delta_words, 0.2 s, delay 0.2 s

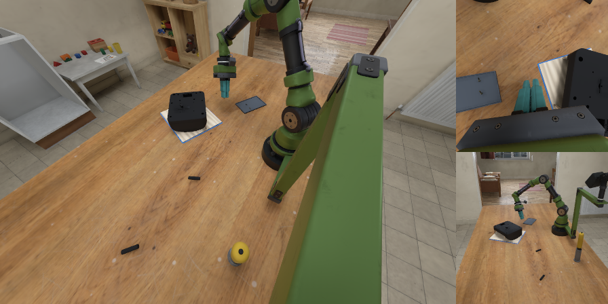R -14 429 649, 0 89 -46, -85 -25 -46, 6. Camera 537, 0 81 59, 100 0 0

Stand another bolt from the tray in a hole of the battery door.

R left 51 up 9 near 19 tipaway 11 ccw 11 tipleft 6 close 6
